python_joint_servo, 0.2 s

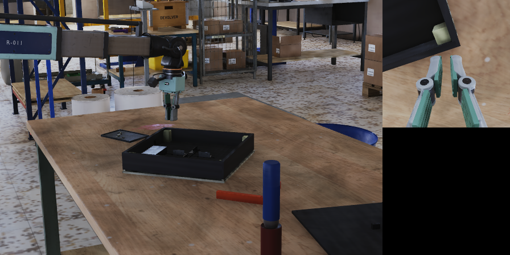R joints -12 83 133 133 -1 -87 -17, 738 142 100, -7 -3 -100, -48 88 1, 10. Torso joints 685. Base. Camera 18 -1788 583, 37 90 -25, 92 -38 -2
arm.servo_j([-0.209, 1.449, 0.133, 0.133, -0.020, -1.521, -0.295])
arm.gripper.move(0.010)
torso.move(0.685)
base.move(0.000, 0.000, 0.000)

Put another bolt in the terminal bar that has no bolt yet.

arm.servo_j([-0.271, 1.442, 0.140, 0.140, 0.000, -1.605, -0.033])
